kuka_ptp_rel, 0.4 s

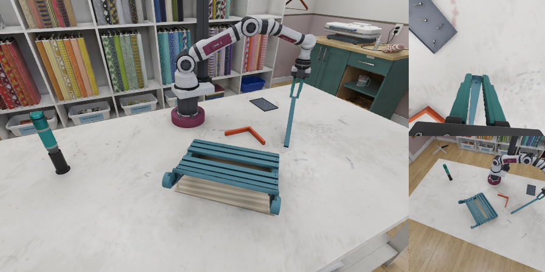R joints -70 56 53 -28 85 92, 190 497 121, 4 -5 -100, 71 71 -1, 19. Camera 926 -336 564, -75 35 -56, 42 91 0

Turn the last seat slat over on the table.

PTP_REL {A1 -0.49, A2 4.82, A3 1.64, A4 5.29, A5 -9.29, A6 3.09}
GRIP(17.4)
